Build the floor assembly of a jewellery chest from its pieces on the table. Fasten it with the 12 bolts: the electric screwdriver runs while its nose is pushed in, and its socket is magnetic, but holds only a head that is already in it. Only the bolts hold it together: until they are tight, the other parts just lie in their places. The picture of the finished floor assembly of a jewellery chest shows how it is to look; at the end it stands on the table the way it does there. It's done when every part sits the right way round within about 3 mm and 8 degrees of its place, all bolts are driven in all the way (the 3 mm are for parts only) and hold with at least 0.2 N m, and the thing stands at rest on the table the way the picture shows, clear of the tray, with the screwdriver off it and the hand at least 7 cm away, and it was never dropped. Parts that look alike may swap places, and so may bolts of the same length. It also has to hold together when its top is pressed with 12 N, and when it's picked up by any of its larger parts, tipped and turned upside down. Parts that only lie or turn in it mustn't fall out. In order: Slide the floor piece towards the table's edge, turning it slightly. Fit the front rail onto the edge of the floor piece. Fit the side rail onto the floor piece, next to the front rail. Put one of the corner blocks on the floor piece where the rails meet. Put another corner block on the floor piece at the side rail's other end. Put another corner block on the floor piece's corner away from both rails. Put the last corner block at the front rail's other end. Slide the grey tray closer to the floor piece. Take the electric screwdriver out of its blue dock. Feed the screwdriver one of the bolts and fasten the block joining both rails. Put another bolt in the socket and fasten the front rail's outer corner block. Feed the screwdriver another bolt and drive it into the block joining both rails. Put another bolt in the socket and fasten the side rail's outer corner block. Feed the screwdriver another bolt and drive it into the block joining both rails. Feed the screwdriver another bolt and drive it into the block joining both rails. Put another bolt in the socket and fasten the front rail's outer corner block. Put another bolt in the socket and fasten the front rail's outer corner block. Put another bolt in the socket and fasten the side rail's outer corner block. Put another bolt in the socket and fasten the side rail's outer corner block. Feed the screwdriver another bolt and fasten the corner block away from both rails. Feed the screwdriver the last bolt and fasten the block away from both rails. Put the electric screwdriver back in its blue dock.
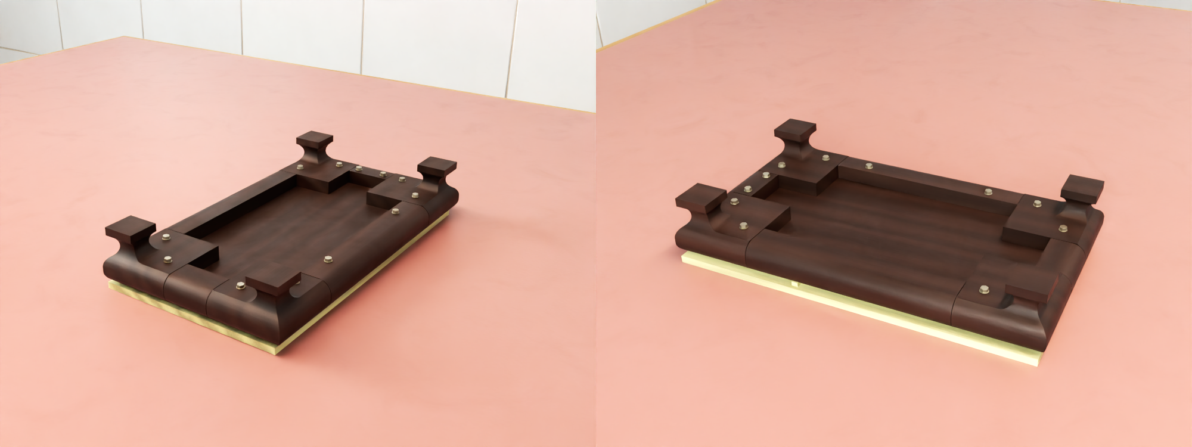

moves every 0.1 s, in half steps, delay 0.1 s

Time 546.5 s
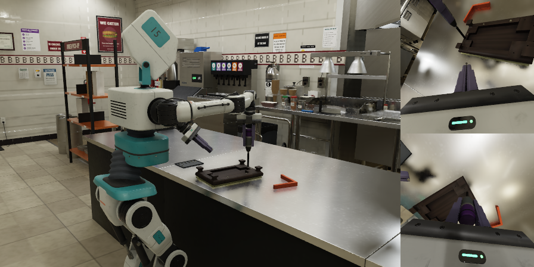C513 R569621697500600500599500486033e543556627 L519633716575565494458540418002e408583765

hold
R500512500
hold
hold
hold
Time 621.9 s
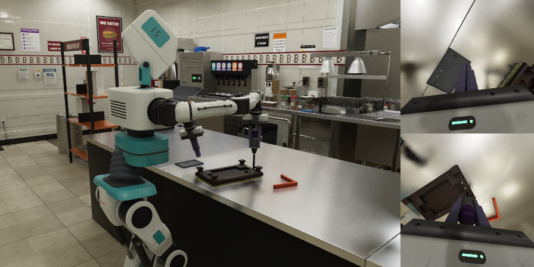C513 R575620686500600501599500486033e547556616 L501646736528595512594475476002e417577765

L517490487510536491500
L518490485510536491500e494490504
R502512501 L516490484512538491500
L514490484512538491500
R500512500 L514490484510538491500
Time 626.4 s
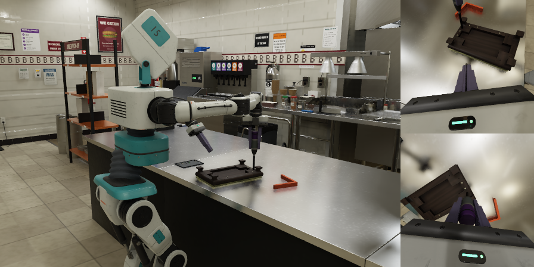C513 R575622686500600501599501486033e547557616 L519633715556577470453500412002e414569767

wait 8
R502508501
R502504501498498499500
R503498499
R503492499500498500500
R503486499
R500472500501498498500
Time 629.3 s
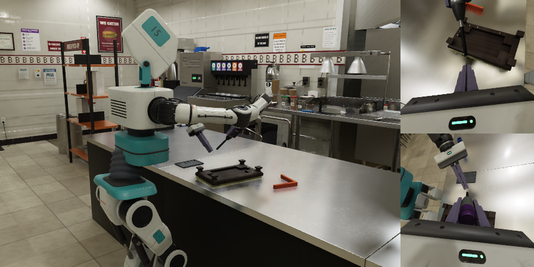C513 R543608701439572533574537557033e548568613 L519633715556578470453500412002e414569767

R490504505502498501500
hold
hold
hold
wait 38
R498498499499502502500
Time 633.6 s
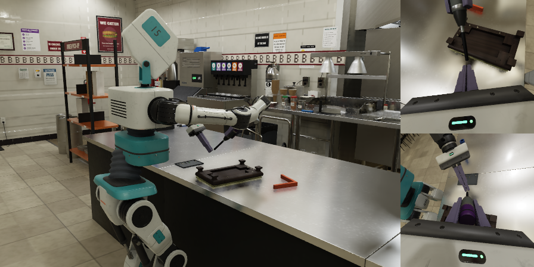C513 R541609701437571533572537559033e547569614 L519633715556578470453500412002e414569767

R494496504489512507500
R492496512476526513500
R492496512467536516500
R494498506461544520500 L500498500
R496500501459548521500
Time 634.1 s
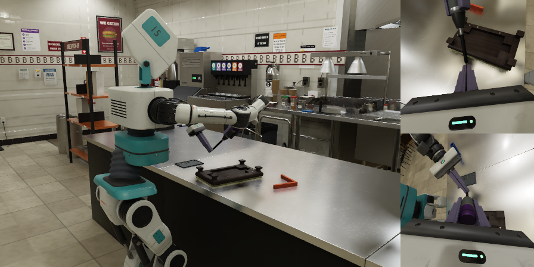C513 R540608703437571532578554533033e547569616 L519633715556578470453500412002e414569767

R498500499459548521500
R500498500458548523500
R500500500458548523500
R498500499459546520500
R498500499462544518500
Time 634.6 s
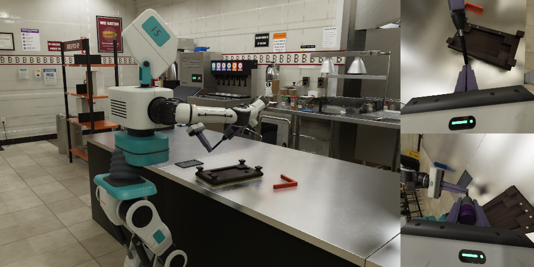C513 R539609703437571533565571473033e547567615 L519633715556578470453500412002e414568767

R497500501466538518500
R499502502473532516500
R499502502495506502500
R497500501519478490500
R496500501531464483500
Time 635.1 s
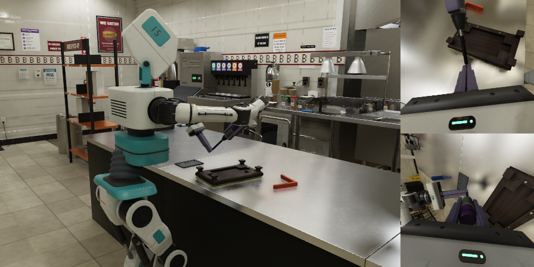C513 R539609704438571533550569448033e548566615 L519633715555578470453500412002e414568767

R497502501536460481500
R498502499538458482500
R498502499538456482500
R497500501538456482500
R497500501538456482500
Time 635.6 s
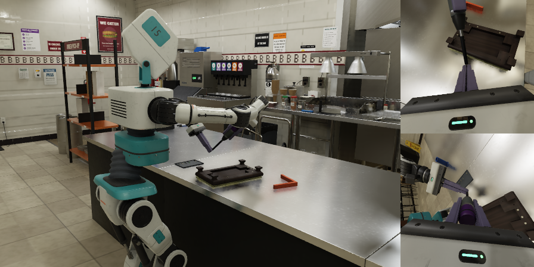C513 R539609704438571533574567496033e547568615 L519633715555578470453500412002e414568767

R497500501539456480500
R497500501539458480500
R498500499536460481500
R500500500534460482500
R499502502533462484500
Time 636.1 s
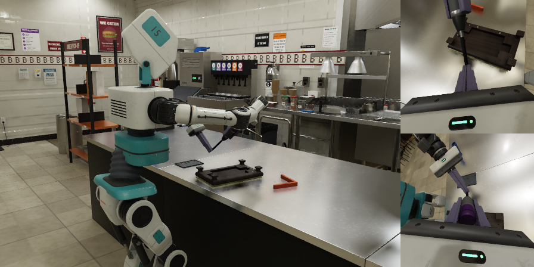C513 R539609704438571533576545547033e547570615 L519633715556578470453500412001e414568767

R499502502531466485500
R497500501519478490500
R497500501
hold
hold
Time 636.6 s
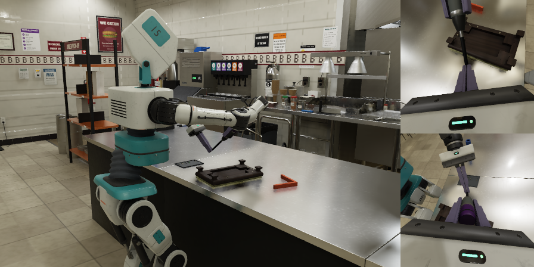C513 R539609704437571532567528569033e547571616 L519633715555578470453500412002e414568767

R500500500500500500500
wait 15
L501500498500500500514
hold
L500498500
hold
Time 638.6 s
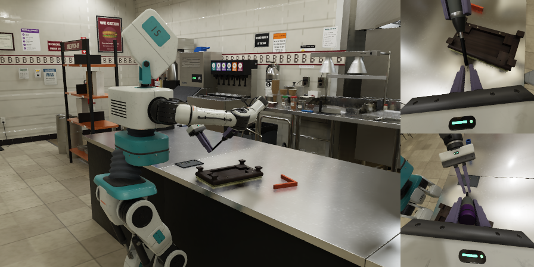C513 R539610704437571532567528569033e547571616 L519633714555578470453500412016e414568767

hold
L497500501
L495500502
R503494497 L490498505
R505490493500502500500 L485498507502502501500
R505488485497506497500 L474502519506506506500
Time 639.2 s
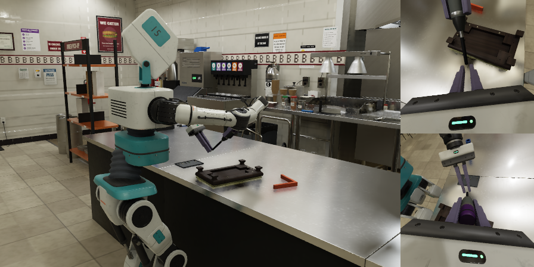C513 R539609704437571532567528569033e547571616 L518633715555578470453500412016e413568767

R503490473494510494500 L463510527511510512500
R498492457486516491500e515484440 L450524540518516521500
R489494441481522487500 L440536551524522529496e504478501
R483496428477528481500 L435542558527526533500
R481496421474534478500 L434544562529526533500
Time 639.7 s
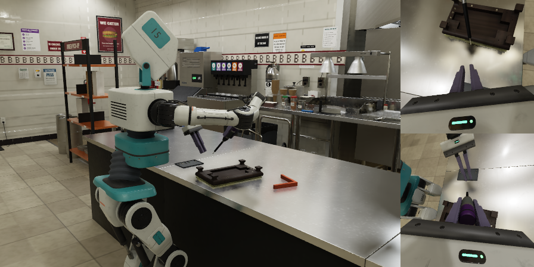C513 R539608694448579532578529556033e550567603 L506638724539589475443503418016e410565768

R480502417469536479500 L431548563530526536506
R480498417469534481500 L435542564530526534500
R479498416471534479500 L445538555526522528500
R479498414472536477500 L455538544519516524500e520494497
R479498414471536479500 L471532528512510515500
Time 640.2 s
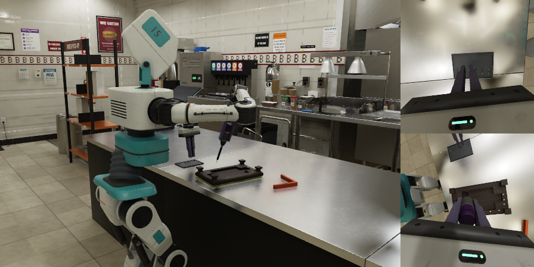C513 R534608672476595522596519520033e550558584 L489649741507600494424502435012e415563767

R480500417471534481500 L486524516508506507500
R482504430474528483500 L494516506
R485510446481520487500
R491514465487512493500
R497516484493506495500
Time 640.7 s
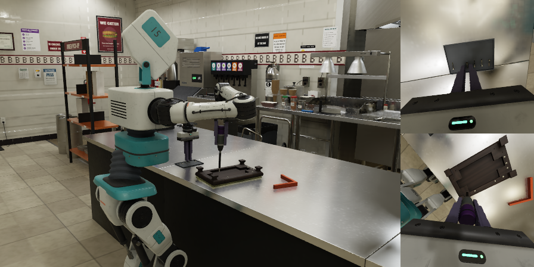C513 R528609652498600504599503489033e548553578 L485655745500600501420500439012e417563766

R499510496
hold
hold
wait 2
R500498500500502500500
hold
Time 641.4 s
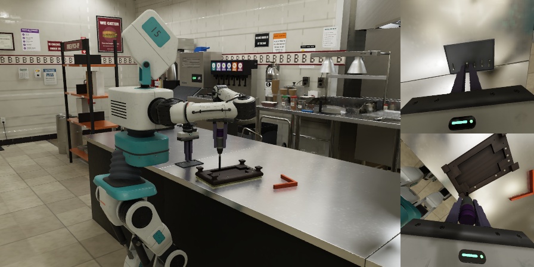C513 R528611650500600501599500487033e548554578 L485655745500600501420500439012e417563766

hold
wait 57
R500500500 L498502499499498502500
R500506500 L497504501499492502500
R500510500 L497508501500490500500
R500512500 L497510501501492498500
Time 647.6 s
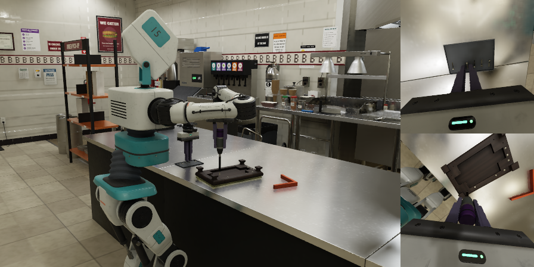C513 R528612650500600501599500486033e548554578 L485655745499600500422499437012e417563766

R500512500 L498510499500494500500
R500512500 L498508499
R500510500 L498508499
R500506500 L500506500
R500504500 L500504500500500500488
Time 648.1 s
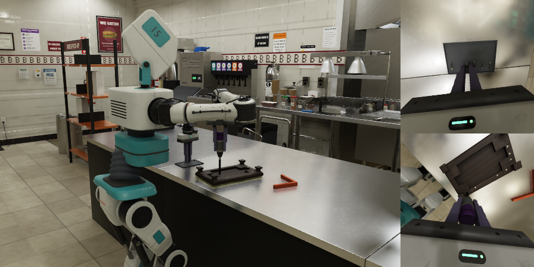C513 R528616650500600501599500486033e548556578 L484658745499600500425500434012e417564766

R500506500
R500506500
hold
hold
hold
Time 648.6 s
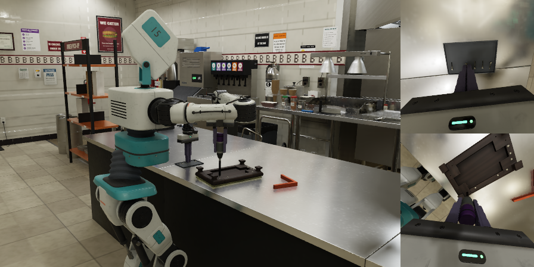C513 R528617650500600501599500486033e548556578 L485658745499600500425500434002e417564766

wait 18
R500500500 L500494500500500500500
L501484496499500497500
R500504500 L512474489499498491500
R501506503 L524468481497496484500
R501508503 L537466473495494477500
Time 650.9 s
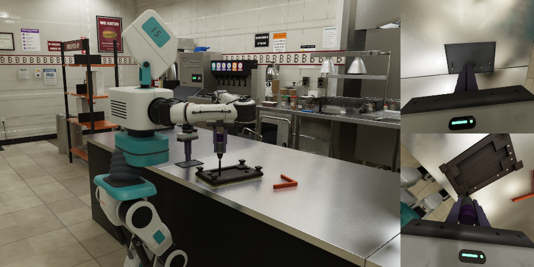C513 R528618650500600500599500486033e548557578 L485655744502600500425502433002e416563767

R500508500 L547466463494494468500
R500508500 L553468457494492464500
R498508499 L555470453492490461500
R498512499 L557470452492490461500
R498514499 L555470453492492461500e489512500
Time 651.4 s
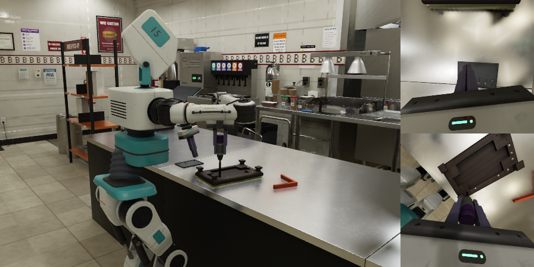C513 R528620650500600501599500486033e548558578 L498646734531595496434519428002e411564768

L555468453493492459500
R500510500 L555470453493492459500
L554470455492492463500
L549468458493492466500
L538474469495494471500
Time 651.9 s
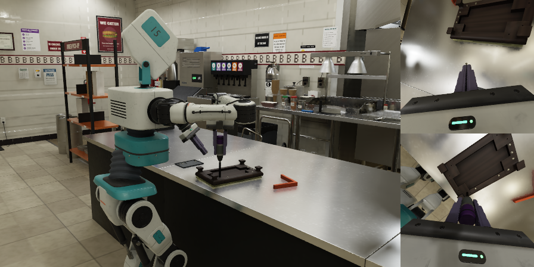C513 R528620650500600500599500486033e549558578 L513637721563577494450535421002e410570767

L531482479497496478500
L519490488498498487500e505514498
R500510500
hold
hold
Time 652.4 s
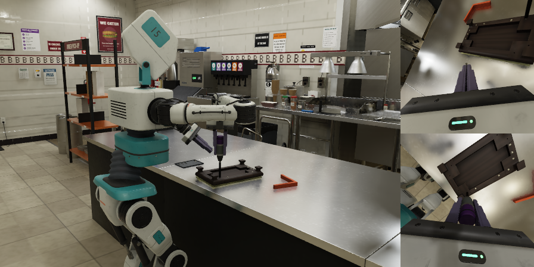C513 R528621650500600500599500486033e549558578 L520633715576565495459541418002e411577766

hold
R500510500
hold
L502500501
hold
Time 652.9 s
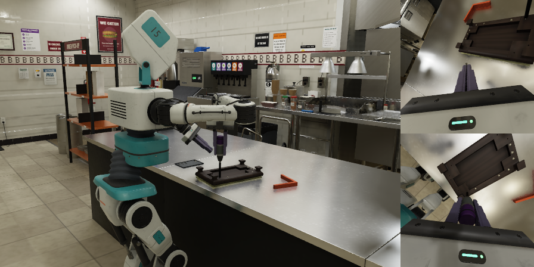C513 R528621650500600500599500486033e549558578 L520633715576565495459541418002e411577766

R500510500
hold
hold
R500510500
hold
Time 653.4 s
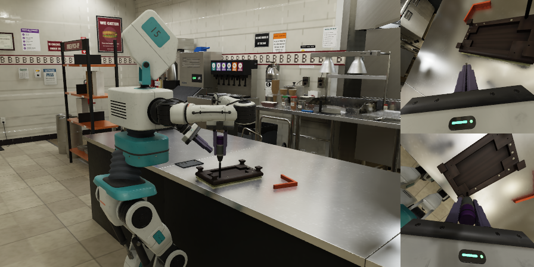C513 R528621650500600500599500486033e549558578 L520633716576565495459541418002e411577766

R501510498
hold
hold
R498510499
hold
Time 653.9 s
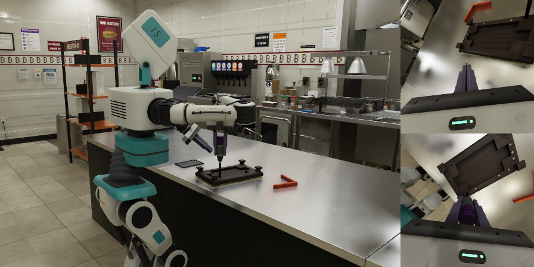C513 R528621650500600501599500486033e548558578 L520633716576565495459541418002e411577766

R500510500
hold
hold
R500510500
hold
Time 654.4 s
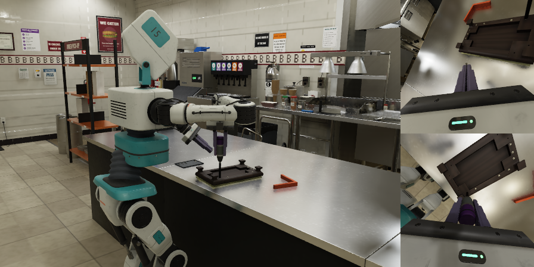C513 R528621650500600500599500486033e549558578 L520633716576565495459541418002e411577766

R500510500
hold
hold
R500510500
hold
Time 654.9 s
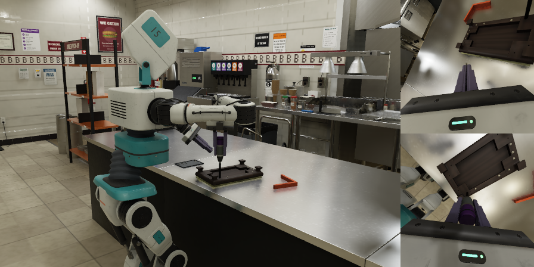C513 R528621650500600500599500486033e549559578 L520633716576565495459541418002e411577766

hold
R501510498
hold
R498510499
R498510499
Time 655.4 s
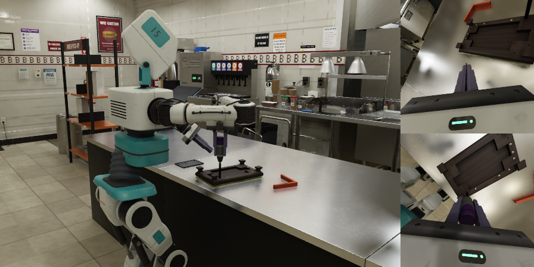C513 R528622650500600501599500486033e548559578 L520633716576565495459541418002e411577766

hold
hold
hold
hold
R500510500
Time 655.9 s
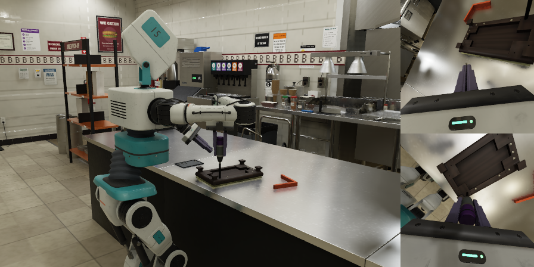C513 R528622650500600500599500486033e549559578 L520633716576565495459541418002e411577766

hold
hold
hold
hold
hold
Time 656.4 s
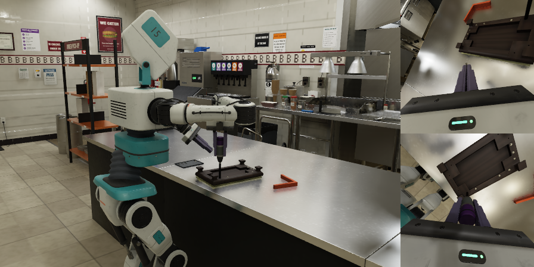C513 R528622650500600500599500487033e549559578 L520633716576565495459541418002e411577766

hold
hold
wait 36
R499506497500498500500
R499504497
R499500497499498502500
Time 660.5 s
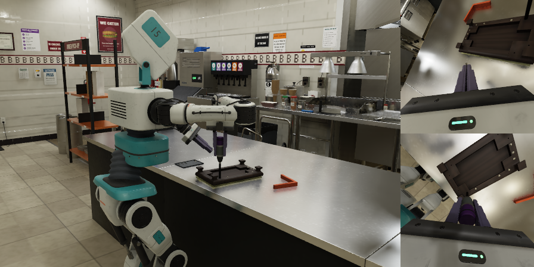C513 R528622650500600501599500487033e549559578 L520633716576565495459541418002e411577766

R501494498499498502500
R499490497
R498480499500498500500
R497466501
R502464513506494502500
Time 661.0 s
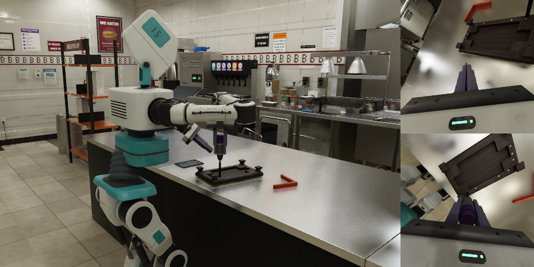C513 R528618650500600501599500488033e548558578 L520633716575565495459541418002e411577766

R506466525513488505500
R511470542523482508500
R514476558530476511500
R516484569534472512500
R516488576538470511500
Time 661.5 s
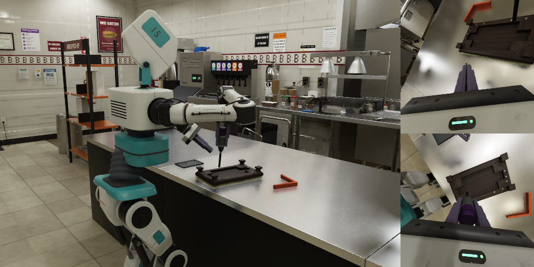C513 R531611661491598519600508505033e548557576 L520633716576565495459541418002e411577766

R515490577540468512500
R515488577540468512500
R516488576540470512500
R517490572540470512500
R512492563535474510500e503526522
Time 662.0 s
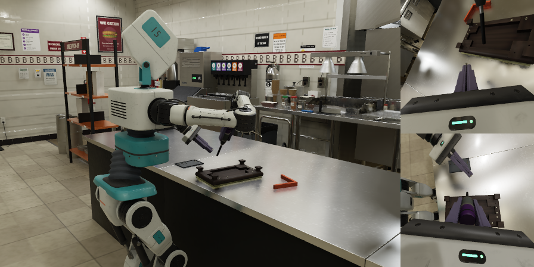C513 R535608682470583547592512538033e548565576 L520633716575565495459541418002e411577766

R504498556529478508500
R498504542520486505500
R495508526511492504500
R497504516
R498502506
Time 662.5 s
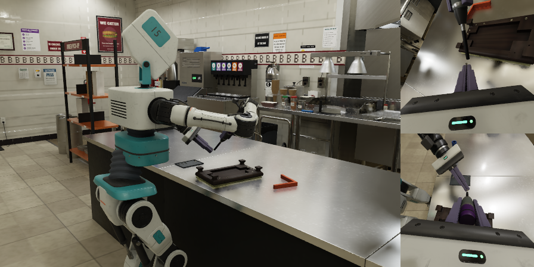C513 R536609694457570557584508554033e549572582 L520633716575565495459541418002e411576766

hold
hold
hold
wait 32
R499496502499504504500
R494494506491516514500
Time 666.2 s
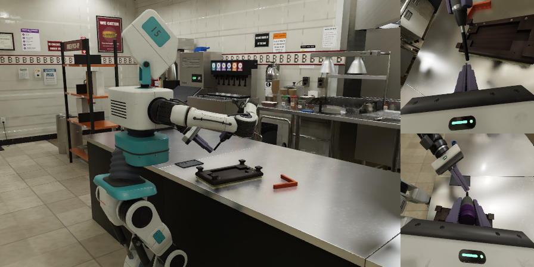C513 R535609694457570557584508554033e549572583 L520633716575565495459541418002e411576766

R490492511483528524500
R492496510476538532500 L498498499
R496500505472546537500
R500502500472548539500
R500500500472548539500
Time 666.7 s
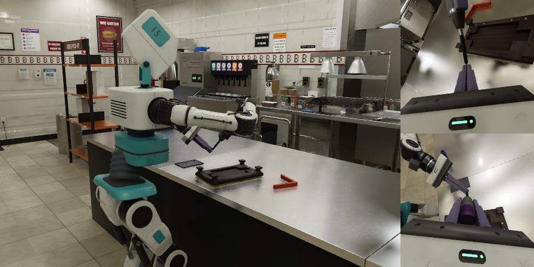C513 R534609696457570557590536524033e549571585 L520633716575565495459541418002e411576766

R500500500470548538500
R497500501470548536500
R497500501473544535500e503484499
R500500500475540534500
R500498500479536531500
